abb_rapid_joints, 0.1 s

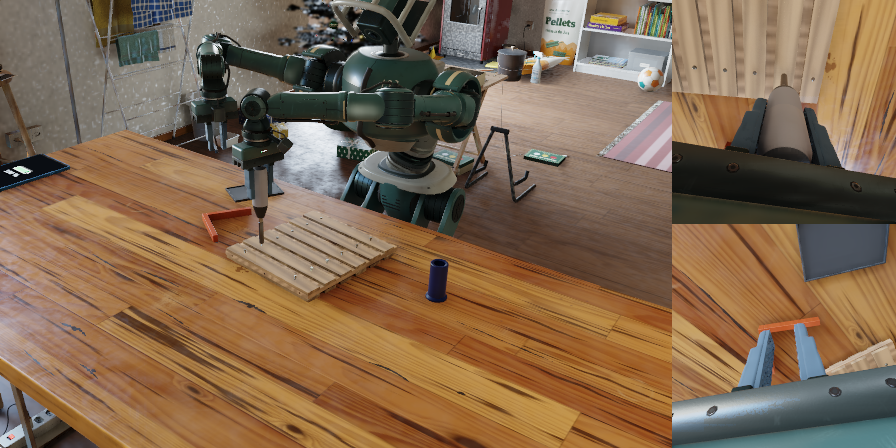R joints 116 69 -105 117 -77 94 -14, 386 -301 944, 0 1 -100, -88 47 1, 23. L joints 104 1 -99 65 -74 88 -42, 511 -38 928, 0 1 -100, 97 -25 0, 37. Torso joints 295. Base. Camera 1589 964 1592, -72 -52 -45, -59 80 2
T_ROB_R: MoveAbsJ [116.1,68.5,-104.6,116.8,-76.6,94.4,-14.4], vmax, fine, tool0;
T_ROB_R: g_MoveTo 23.0;
T_ROB_L: MoveAbsJ [104.0,1.2,-99.5,65.1,-74.3,88.0,-42.4], vmax, fine, tool0;
T_ROB_L: g_MoveTo 36.6;
Set_torso [295.3];
Set_base [0.0,0.0,0.0];

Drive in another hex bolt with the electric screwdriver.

T_ROB_R: MoveAbsJ [116.1,68.6,-104.6,116.8,-76.6,94.4,-14.4], vmax, fine, tool0;
T_ROB_L: MoveAbsJ [104.3,1.6,-99.4,65.8,-74.4,88.1,-42.0], vmax, fine, tool0;
T_ROB_L: g_MoveTo 0.3;
Set_base [0.0,0.1,0.0];
